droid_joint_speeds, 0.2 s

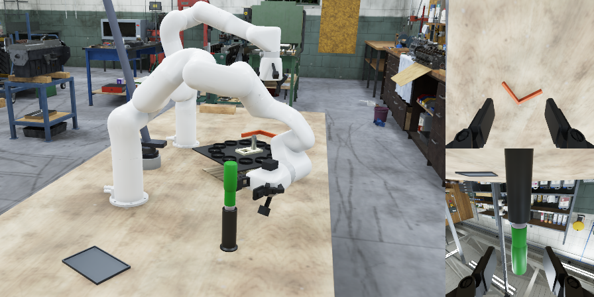R joints 1 45 8 99 -62 115 -29, 476 -497 147, -49 -87 0, 87 -49 0, 65. L joints 3 -18 -17 129 -5 68 -82, 430 442 260, 0 -1 -100, -94 -34 0, 70. Camera 630 -1581 596, -19 94 -29, 98 21 2

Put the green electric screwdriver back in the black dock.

done
